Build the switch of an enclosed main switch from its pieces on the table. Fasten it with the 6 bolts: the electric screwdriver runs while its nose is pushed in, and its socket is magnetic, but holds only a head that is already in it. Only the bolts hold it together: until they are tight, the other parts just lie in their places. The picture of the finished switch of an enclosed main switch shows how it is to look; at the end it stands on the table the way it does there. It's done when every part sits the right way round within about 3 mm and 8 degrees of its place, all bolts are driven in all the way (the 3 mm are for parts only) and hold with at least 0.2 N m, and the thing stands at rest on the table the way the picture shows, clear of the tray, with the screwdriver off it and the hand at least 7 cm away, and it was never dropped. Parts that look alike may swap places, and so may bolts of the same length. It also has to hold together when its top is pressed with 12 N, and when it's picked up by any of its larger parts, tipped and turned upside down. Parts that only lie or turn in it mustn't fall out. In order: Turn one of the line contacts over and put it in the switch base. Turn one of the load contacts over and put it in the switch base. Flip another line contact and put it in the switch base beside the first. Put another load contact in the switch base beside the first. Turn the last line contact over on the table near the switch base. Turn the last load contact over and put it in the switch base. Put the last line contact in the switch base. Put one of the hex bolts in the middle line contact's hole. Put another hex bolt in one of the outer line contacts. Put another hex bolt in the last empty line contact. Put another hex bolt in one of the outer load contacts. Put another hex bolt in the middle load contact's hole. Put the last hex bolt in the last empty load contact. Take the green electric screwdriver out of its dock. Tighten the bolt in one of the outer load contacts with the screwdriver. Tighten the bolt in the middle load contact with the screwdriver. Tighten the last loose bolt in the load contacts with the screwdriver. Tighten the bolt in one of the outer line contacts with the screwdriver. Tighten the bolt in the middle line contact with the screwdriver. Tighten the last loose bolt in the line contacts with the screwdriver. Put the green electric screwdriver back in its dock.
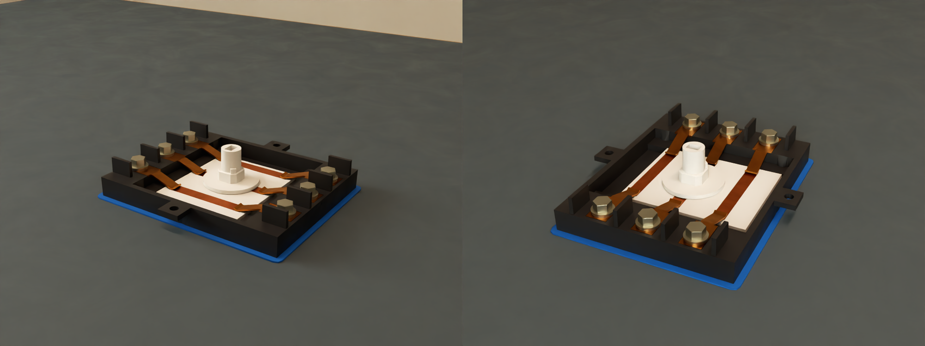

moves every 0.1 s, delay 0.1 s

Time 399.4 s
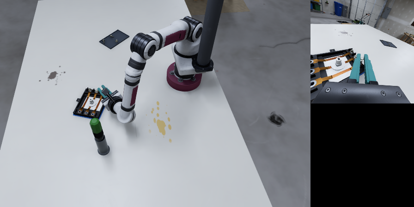C551 R445713445447527580577476559010

R500500500501500499500
R500500500
hold
hold
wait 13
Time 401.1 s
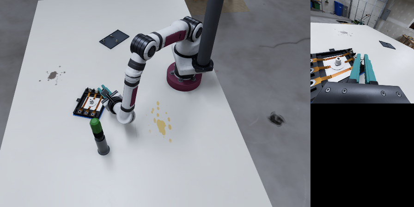C551 R445713445447526581577475559010

R499502500495500500500
R499504500487501501500
R499505499486501501500
R499505499492501501500
hold
